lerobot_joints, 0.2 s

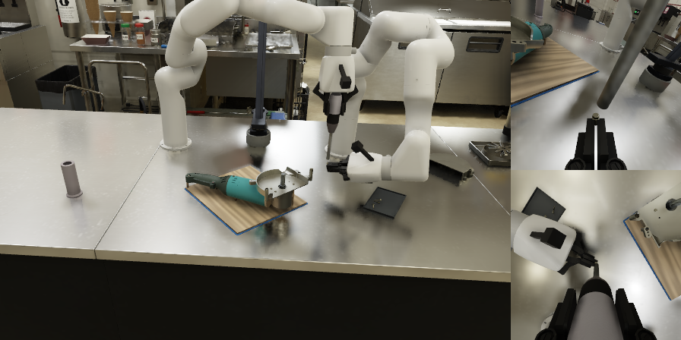R joints 53 28 20 75 -20 74 68, 331 239 280, 19 3 -98, 13 -99 -1, 38. L joints -33 29 8 134 43 89 -145, 332 264 75, -32 -93 -20, -91 24 34, 2. Camera 1468 48 674, -88 -3 -48, -5 100 3
{"right_j1.pos": 53.4, "right_j2.pos": 27.6, "right_j3.pos": 20.2, "right_j4.pos": 74.8, "right_j5.pos": -19.7, "right_j6.pos": 74.4, "right_j7.pos": 68.1, "right_grip.pos": 42, "left_j1.pos": -33.1, "left_j2.pos": 29.2, "left_j3.pos": 8.0, "left_j4.pos": 133.8, "left_j5.pos": 42.6, "left_j6.pos": 88.6, "left_j7.pos": -144.8, "left_grip.pos": 2}

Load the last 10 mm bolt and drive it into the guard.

{"right_j1.pos": 53.4, "right_j2.pos": 27.6, "right_j3.pos": 20.2, "right_j4.pos": 74.6, "right_j5.pos": -19.6, "right_j6.pos": 74.5, "right_j7.pos": 68.1, "right_grip.pos": 0, "left_j1.pos": -33.1, "left_j2.pos": 29.0, "left_j3.pos": 8.1, "left_j4.pos": 133.8, "left_j5.pos": 42.7, "left_j6.pos": 88.7, "left_j7.pos": -144.7, "left_grip.pos": 0}
